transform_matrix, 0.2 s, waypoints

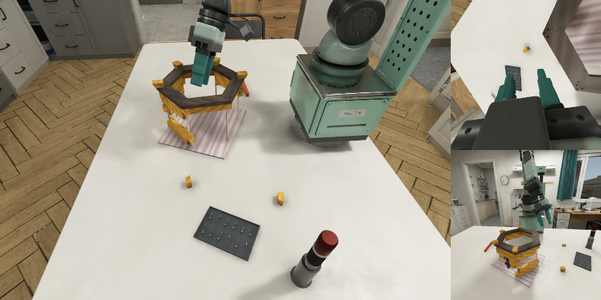R 424 107 286, 30 33 -89, -28 -87 -41, 38. Camera 395 648 584, -4 -70 -72, -100 7 -1
matrix: 0.913 -0.278 0.298 0.424 -0.372 -0.867 0.332 0.107 0.166 -0.414 -0.895 0.286; gripper: 0.038

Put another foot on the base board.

matrix: 0.916 -0.169 0.363 0.430 -0.280 -0.919 0.278 0.135 0.287 -0.356 -0.889 0.265
